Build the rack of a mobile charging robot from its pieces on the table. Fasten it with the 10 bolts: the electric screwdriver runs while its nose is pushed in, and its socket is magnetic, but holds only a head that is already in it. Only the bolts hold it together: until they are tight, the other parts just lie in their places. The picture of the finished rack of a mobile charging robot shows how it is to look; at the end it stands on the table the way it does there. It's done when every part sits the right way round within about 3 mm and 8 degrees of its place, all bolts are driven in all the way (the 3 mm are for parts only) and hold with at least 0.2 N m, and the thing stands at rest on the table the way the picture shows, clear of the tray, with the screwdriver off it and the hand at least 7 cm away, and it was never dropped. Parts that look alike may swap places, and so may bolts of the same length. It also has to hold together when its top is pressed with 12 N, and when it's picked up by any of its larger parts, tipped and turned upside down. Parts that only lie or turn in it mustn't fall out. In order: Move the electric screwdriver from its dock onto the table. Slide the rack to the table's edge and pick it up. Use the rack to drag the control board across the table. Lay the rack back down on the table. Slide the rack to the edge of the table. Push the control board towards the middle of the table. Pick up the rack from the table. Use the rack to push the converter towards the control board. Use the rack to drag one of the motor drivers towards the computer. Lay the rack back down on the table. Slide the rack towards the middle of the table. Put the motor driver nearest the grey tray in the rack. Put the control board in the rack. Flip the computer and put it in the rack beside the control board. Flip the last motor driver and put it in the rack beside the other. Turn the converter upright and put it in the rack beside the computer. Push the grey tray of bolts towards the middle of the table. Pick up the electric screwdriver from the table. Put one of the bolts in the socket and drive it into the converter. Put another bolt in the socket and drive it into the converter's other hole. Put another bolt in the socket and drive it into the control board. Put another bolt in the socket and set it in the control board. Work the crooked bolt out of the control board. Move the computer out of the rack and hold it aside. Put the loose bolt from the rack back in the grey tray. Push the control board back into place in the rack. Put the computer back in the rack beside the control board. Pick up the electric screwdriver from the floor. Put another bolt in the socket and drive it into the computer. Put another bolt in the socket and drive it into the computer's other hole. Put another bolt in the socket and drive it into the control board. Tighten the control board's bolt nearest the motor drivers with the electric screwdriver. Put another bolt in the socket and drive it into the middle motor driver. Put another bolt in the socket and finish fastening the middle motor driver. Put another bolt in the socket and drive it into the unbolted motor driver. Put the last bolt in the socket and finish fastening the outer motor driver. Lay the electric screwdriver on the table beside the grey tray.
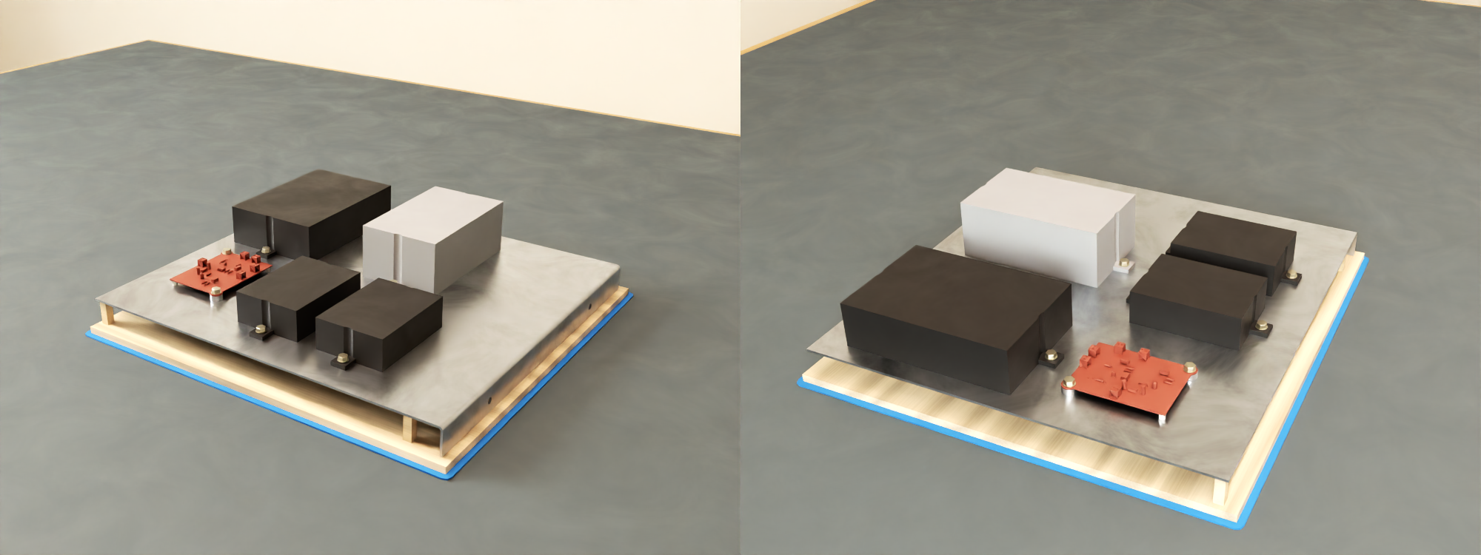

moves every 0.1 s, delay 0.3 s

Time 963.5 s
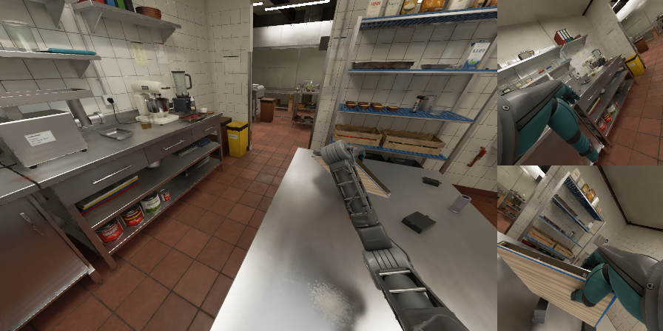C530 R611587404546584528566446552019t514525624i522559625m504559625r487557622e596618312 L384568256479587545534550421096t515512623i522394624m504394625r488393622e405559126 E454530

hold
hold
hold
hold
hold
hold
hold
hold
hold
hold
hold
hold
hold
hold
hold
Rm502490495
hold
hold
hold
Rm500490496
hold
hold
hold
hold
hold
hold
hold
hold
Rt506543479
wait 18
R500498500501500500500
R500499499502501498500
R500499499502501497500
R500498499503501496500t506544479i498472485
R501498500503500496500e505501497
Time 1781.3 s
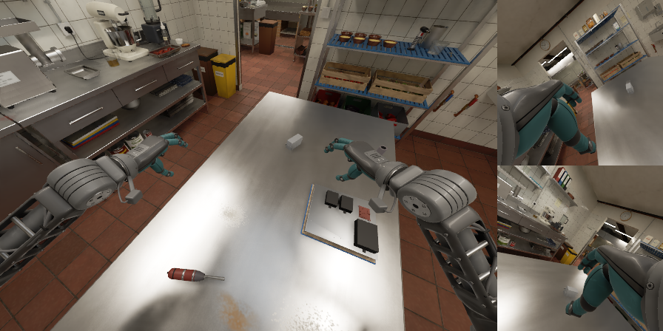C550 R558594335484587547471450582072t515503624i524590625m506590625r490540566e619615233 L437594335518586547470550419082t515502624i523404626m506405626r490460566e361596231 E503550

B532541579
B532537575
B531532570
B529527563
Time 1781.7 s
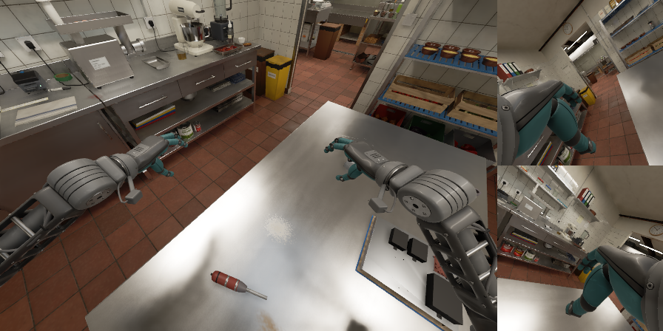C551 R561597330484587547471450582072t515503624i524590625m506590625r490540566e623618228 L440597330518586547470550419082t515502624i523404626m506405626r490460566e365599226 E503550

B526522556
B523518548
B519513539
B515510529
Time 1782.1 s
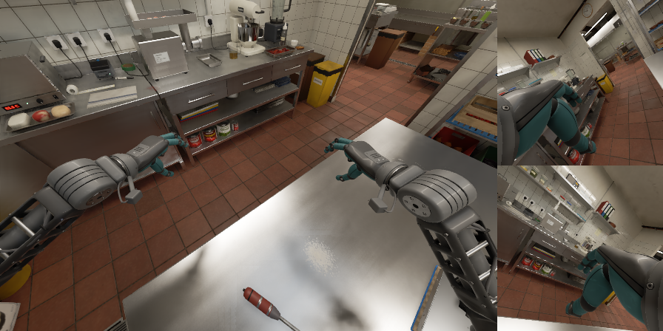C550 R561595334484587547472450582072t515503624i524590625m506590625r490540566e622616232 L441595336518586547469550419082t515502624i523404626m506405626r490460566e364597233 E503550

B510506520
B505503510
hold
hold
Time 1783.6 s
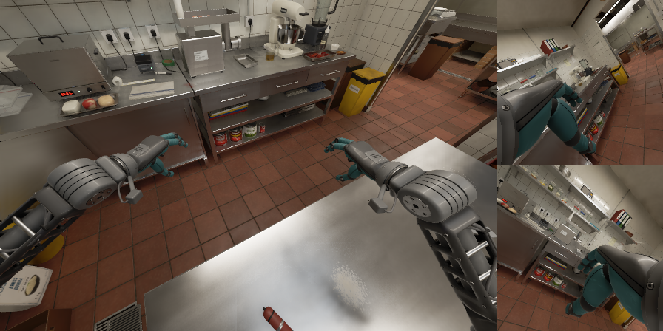C550 R565594330485587548474450583072t515503624i524590625m506590625r490540566e623615227 L444594335519586546468550420082t515502624i523404626m506405626r490460566e365596233 E503550

E487497
E462492
E429486
E396480
E369475
E351471
E344470
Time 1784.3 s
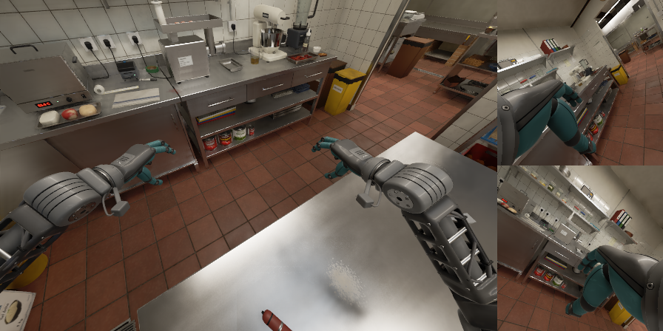C549 R556593335482587546468450580072t515503624i524590625m506590625r490540566e623614236 L436593330516586548474550418082t515502624i523404626m506405626r490460566e365595223 E496549

E349471
E365474
E392479
E426486
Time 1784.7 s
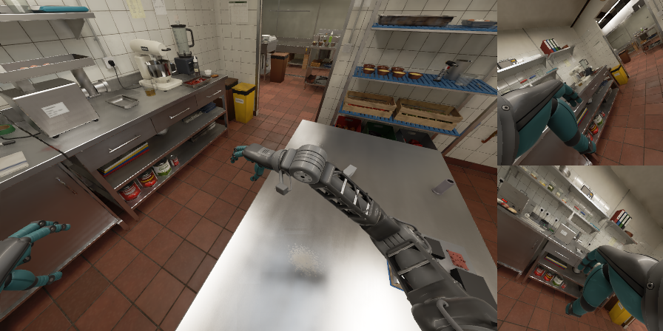C544 R495597348460587531431450553072t515503624i524590625m506590625r490540566e603617297 L394597283489586549519550416082t515502624i523404626m506405626r490460566e387598155 E463543

hold
hold
hold
hold
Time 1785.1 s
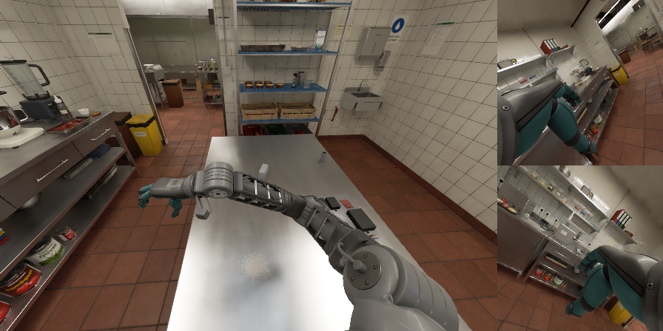C537 R436602327450587505414450508072t515503624i524590625m506590625r490540566e554622340 L384602218465586536561550439082t515502624i523404626m506405626r490460566e447603105 E434537

hold
hold
hold
hold
hold
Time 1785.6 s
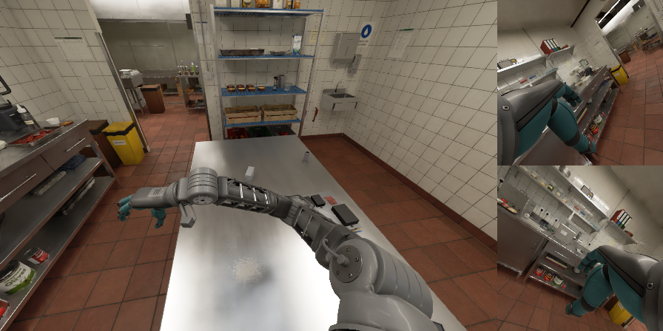C536 R425598320450587500413450500072t515503624i524590625m506590625r490540566e542619344 L384598207462586533566550445082t515502624i523404626m506405626r490460566e457600101 E431537

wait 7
R502501504501500499500
R505503509502501499500
R511507519504502498500
R516511528505503496500t500501500m500499500
R520514536507504495500
R522516541508504494500i500499500
R523517542508504494500
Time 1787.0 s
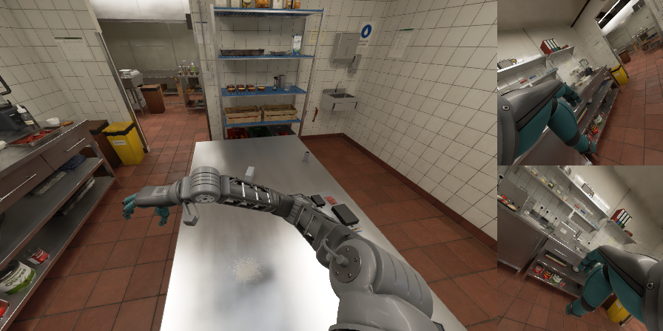C536 R427600324451587504413451500072t515503624i524590625m506590625r490540566e545618345 L384598207462586533566550445082t515502624i523404626m506405626r490460566e457600101 E431537

R524517543508505494500
R523517542509505494500
R523517542509505494500i500499500
R523516543509505494500t500501500m500499500
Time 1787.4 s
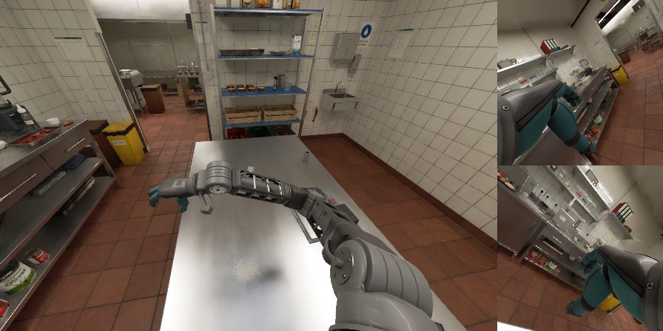C536 R436606340459590515409458500071t515504624i523590625m506590625r490540566e558612348 L384598207462586533566550445082t515502624i523404626m506405626r490460566e457600101 E431537

R524516543508505494500m501500500
R524516543508505494500m500499500
R524517543509505494500
R524517543509505494500t500501500
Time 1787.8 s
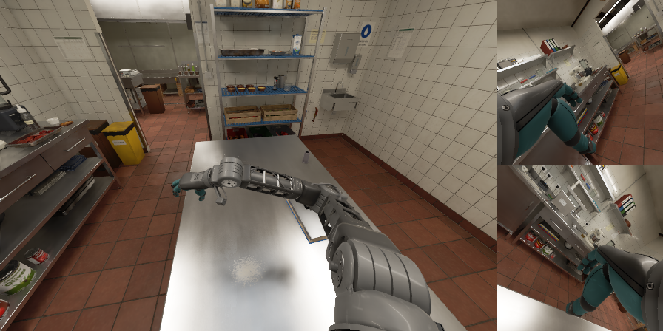C536 R446613359467590529406465502070t515504624i523589625m506589625r490540566e569609348 L384598207462586533566550445082t515502624i523404626m506405626r490460566e457600101 E431537

R524518543509504494500i500499500
R523518544509504494500m500499500
R523518544509505494500
R524517544508505494500t500501500
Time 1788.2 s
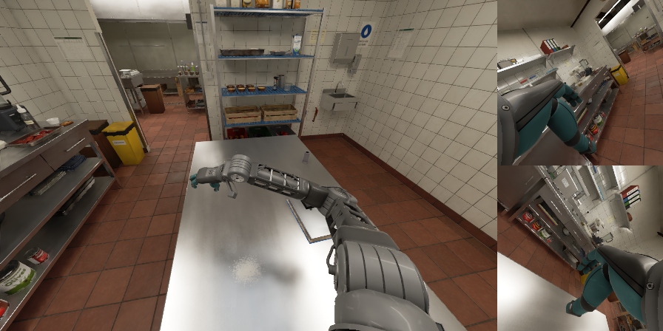C536 R456620377477588541404473505069t515505624i523589625m506589625r490540566e576610345 L384598207462586533566550445082t515502624i523404626m506405626r490460566e457600101 E431537

R524517543508505494500i500499500
R524518543509505494500t500501500m500499500
R523518544509505494500
R523518544509505494500t500501500
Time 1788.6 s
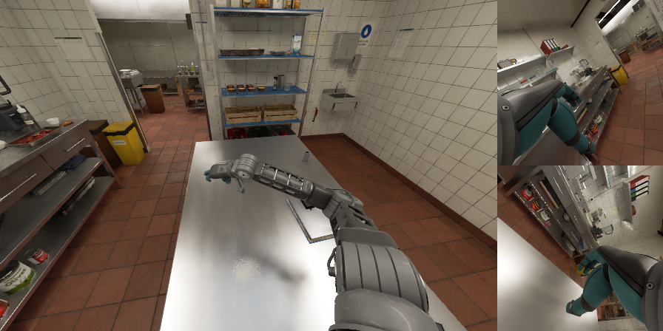C536 R466627396487584553402480508068t515505624i523588625m506588625r490540566e579612343 L384598207462586533566550445082t515502624i523404626m506405626r490460566e457600101 E431537

R523518543509505494500i500499500
R524519543509504494500m500499500
R524519544508504494500
R523518544508505494500t500501500
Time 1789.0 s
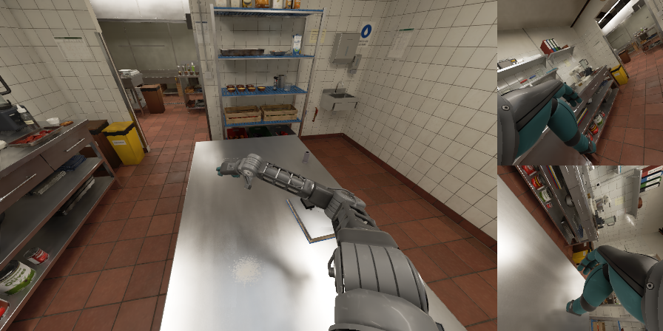C536 R476634414498578563402487512066t515506624i523587625m506587625r490540566e581611342 L384598207462586533566550445082t515502624i523404626m506405626r490460566e457600101 E431537

R522517544509505494500
R522519543509504494500t500501500
R523521542509504494500
R519525535507504495500
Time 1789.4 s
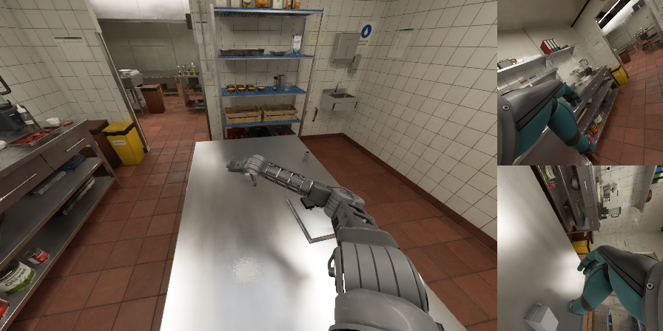C536 R487642433509569571402494518065t515507624i523586625m506586625r490540566e580610343 L384598207462586533566550445082t515502624i523404626m506405626r490460566e457600101 E431537

R513530526505503497500
R507531514
R503528505
R500517500501500500500
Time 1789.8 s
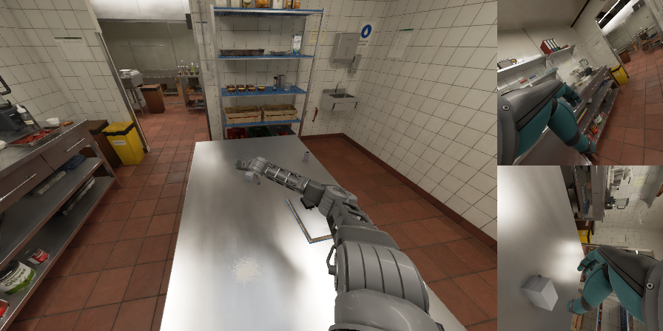C536 R496650450518559578403500523064t515507624i523586625m506586625r490540566e575610345 L384598207462586533566550445082t515502624i523404626m506405626r490460566e457600101 E431537

hold
R499500500
hold
hold
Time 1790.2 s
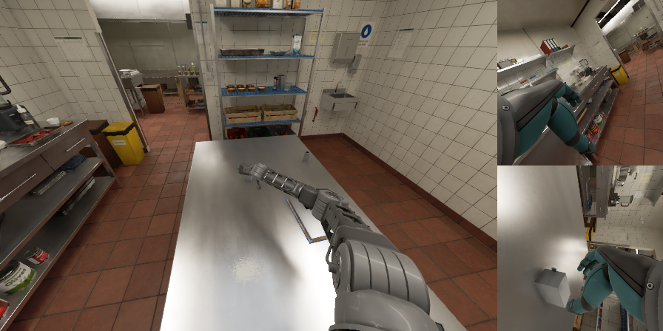C536 R498661454520557579403500524064t515507624i523586625m506586625r490540566e570615344 L384598207462586532566550445082t515502624i523404626m506405626r490460566e457600101 E431537

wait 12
R501508502
R502518504
R502524507
R502523510
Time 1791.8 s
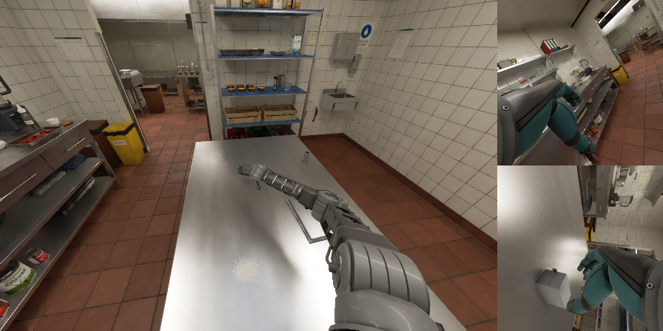C536 R498661454520557580403500524064t515507624i523586625m506586625r490540566e570615344 L384598207462586533566550445082t515502624i523404626m506405626r490460566e457600101 E431537

R503519512
R504515513
R503509510
hold
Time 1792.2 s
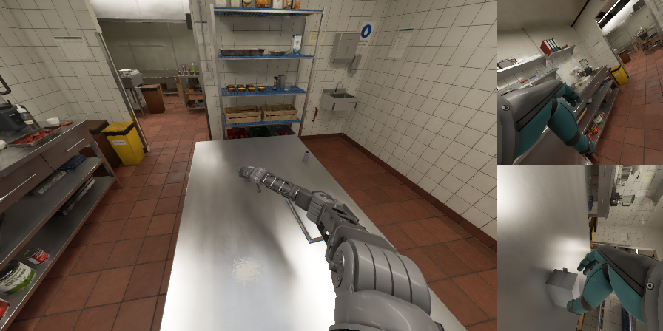C536 R498669456520557580403500524064t515507624i523586625m506586625r490540566e565617344 L384598207462586532566550445082t515502624i523404626m506405626r490460566e457600101 E431537

R500500501
hold
R500501500
hold
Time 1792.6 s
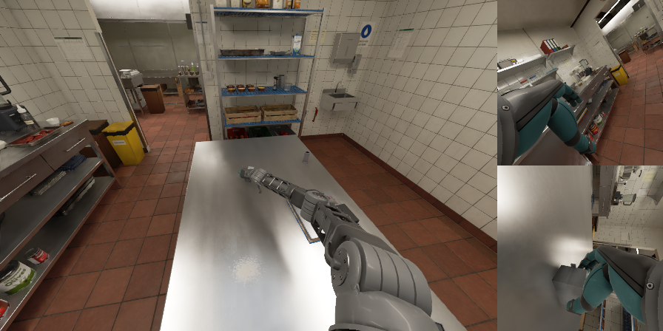C536 R499673460520557580403500524064t515507624i523586625m506586625r490540566e560616346 L384598207462586533566550445082t515502624i523404626m506405626r490460566e457600101 E431537

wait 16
Rt500507500i500493500m500493500
Rt500512500i500488500m500488500
Rt500512500i500488500m500488500
Rt500511500i500488500m500488500
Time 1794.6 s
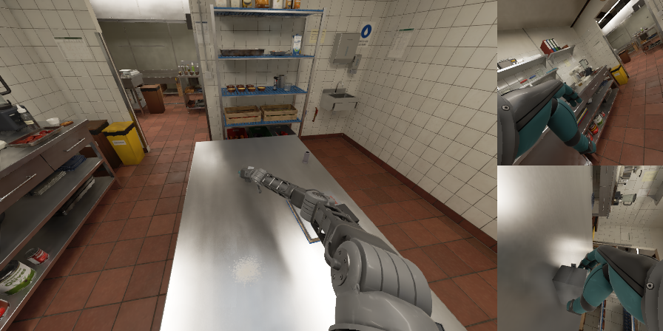C536 R499673460520557580403500524064t515507624i523586625m506586625r490540566e560616346 L384598207462586533566550445082t515502624i523404626m506405626r490460566e457600101 E431537

Rt500509500i500495500m500495500
Rt500498500i500495500m500495500
Rt500508498i500495499m500495498
Rt502526492i499487497m500487495r500500497
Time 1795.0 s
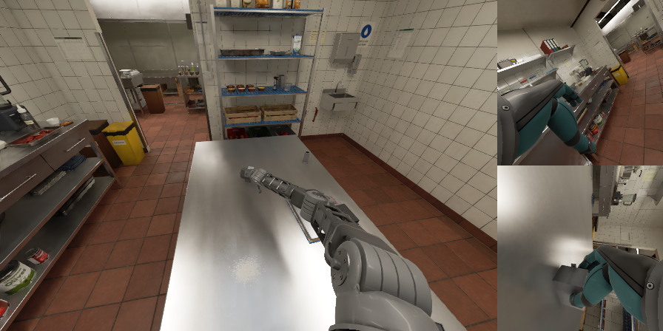C536 R499673460520557580403500524036t515521625i524572625m506572626r490540566e560616346 L384598207462586533566550445082t515502624i523404626m506405626r490460566e457600101 E431537

Rt504543483i498481494m499481492
Rt505543481i497479493m499480491r500500497
Rt505544480i497476492m499477490r500500497
Rt505544481
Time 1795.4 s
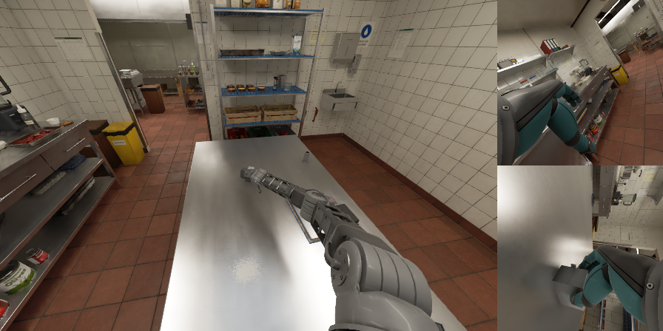C536 R499673460520557580403500524033t515522624i524570625m506570625r490540564e560616346 L384598207462586533566550445082t515502624i523404626m506405626r490460566e457600101 E431537

Rt505542482i498477492m500478491r500500497
Rt504538485i498479494m500480492r500501497
Rt503533488i498482495m499483494
Rt502527492i498486496m499486495r500501497
Rt502524494i498487497m499487496
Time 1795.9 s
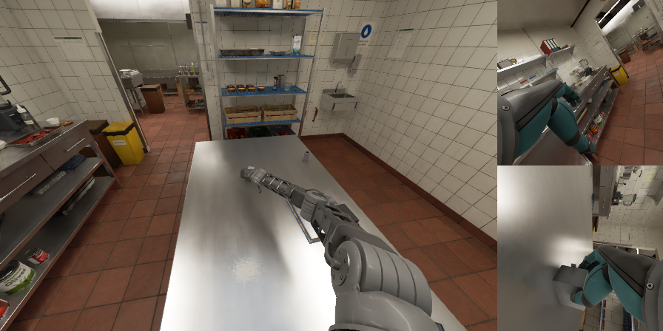C536 R499673460520557580403500524032t515523624i524570625m506570625r490541560e560616346 L384598207462586533566550445082t515502624i523404626m506405626r490460566e457600101 E431537

Rt502521494i498488497m499488496r500501498
Rt502521495i499489498m499489497
Rt502523494i499489497r500501499
Rt503530491i498485496m500485495r500501500
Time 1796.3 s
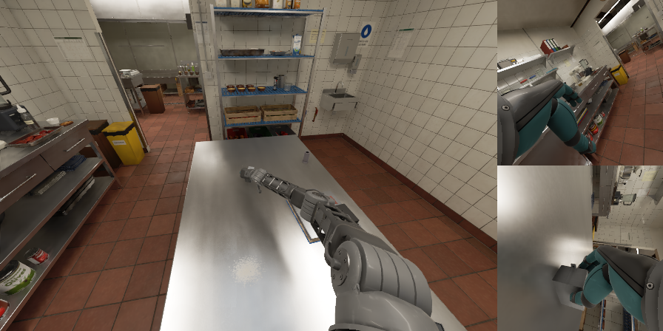C536 R499673460520557580403500524033t515522624i524570625m507570625r490542557e560616346 L384598207462586533566550445082t515502624i523404626m506405626r490460566e457600101 E431537

Rt503532489i498484495m500484494
Rt503533489i498483495
hold
hold
Rt503532489i498484495
Rt503531490
Rt503530491i498485496m499485495
Rt503529491
Rt503528491i498486496m499486495
Rt503527492
Rm499487495
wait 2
Rt503528492i499486496m500486495
R501494500
R501484500t503529491
R500474500t502528492
R499467500
R497464496
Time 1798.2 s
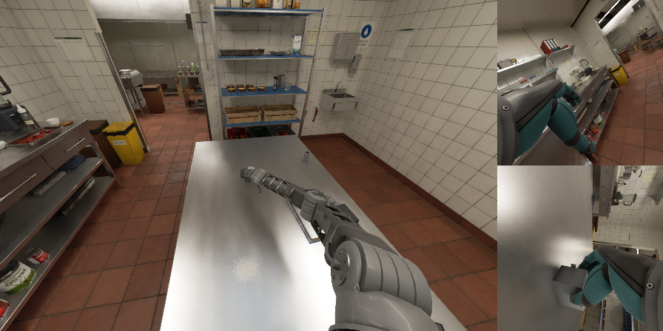C536 R499673460520557580403500524033t516522624i524569625m506569626r490543556e561616346 L384598207462586533566550445082t515502624i523404626m506405626r490460566e457600101 E431537

R495465488500499500500
R491469478500498500500
R487472468500497500500
R484475461500496500500
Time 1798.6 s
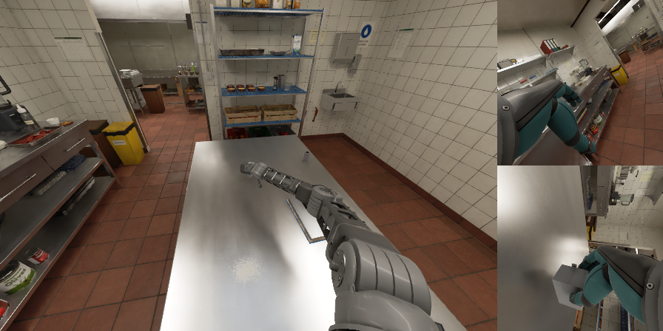C536 R499661460520557580403500524033t516522624i524569625m507569626r490543556e567611347 L384598207462586533566550445082t515502624i523404626m506405626r490460566e457600101 E431537

R482476458500496500500
R481477457500496500500
R481476457500496500500
R482476457500496500500
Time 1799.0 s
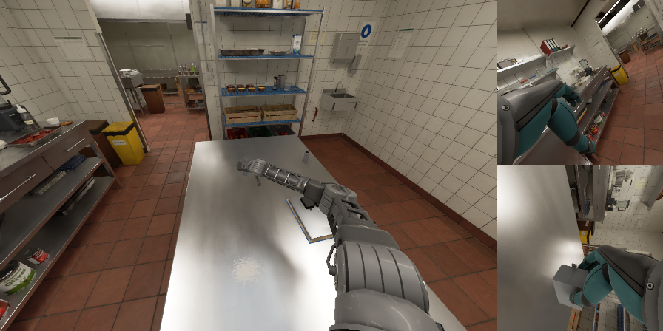C536 R494649447517557580402500520033t516521624i524569625m507569626r490543556e577608346 L384598207462586533566550445082t515502624i523404626m506405626r490460566e457600101 E431537

R482476457500496500500
R482476457500497500500
R481476457500497500500
R481477457500496500500
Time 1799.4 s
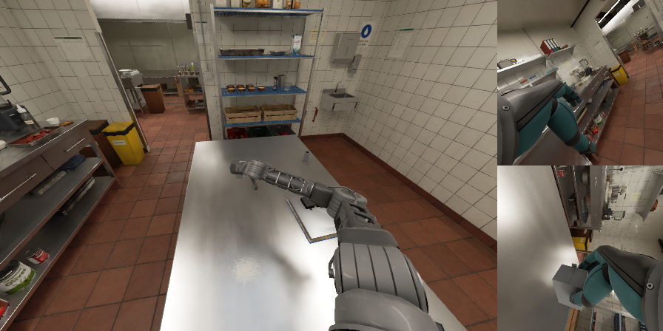C536 R487639429512557581401500514033t516521624i524569625m507569626r490543556e582610342 L384598207462586533566550445082t515502624i523404626m506405626r490460566e457600101 E431537

R481476457500496500500m499487495
R482475457500496500500
R482475457500496500500
R483477460500496500500
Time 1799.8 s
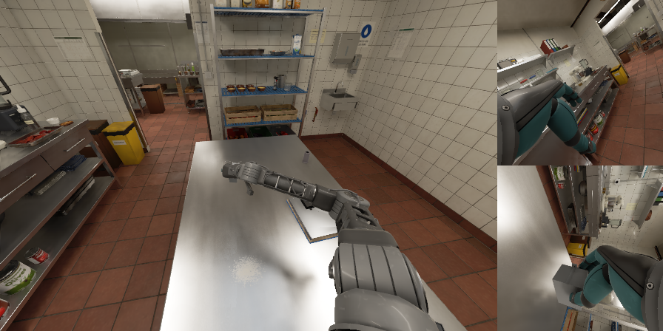C536 R479630411508557582400500509033t516521624i524569625m507569626r490543556e584611341 L384598207462586533566550445082t515502624i523404626m506405626r490460566e457600101 E431537

R485480465500497500500t501528491
R489485473500498500500
R493490482500498500500
R496495490t501530491i498485496m500486495
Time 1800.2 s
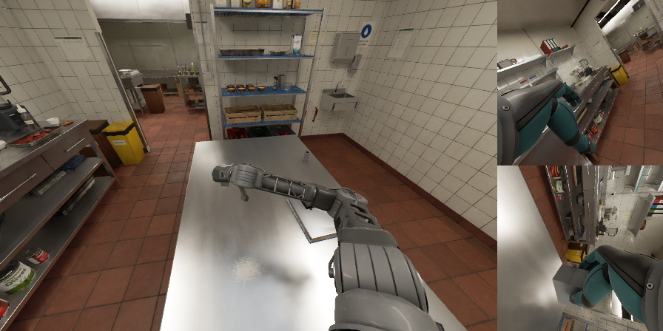C536 R472620394503557582400500504033t516522624i524569625m506569626r490543556e581609343 L384598207462586532566550445082t515502624i523404626m506405626r490460566e457600101 E431537

Rt501531490m500485494
hold
Rt502529491
Ri498486496m499486494
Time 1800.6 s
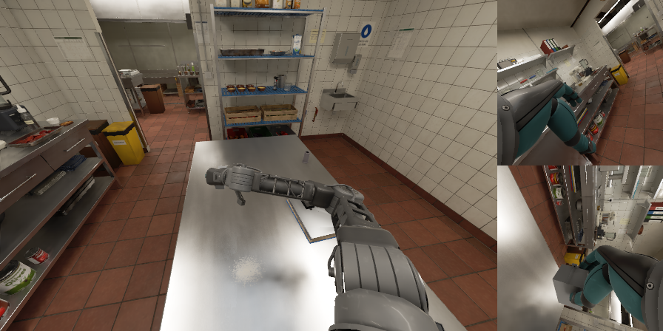C536 R468615385501557582400500501033t516522624i524569625m506569626r490543556e579607345 L384598207462586533566550445082t515502624i523404626m506405626r490460566e457600101 E431537

Rt502528492m499486495
hold
hold
hold
R500499500
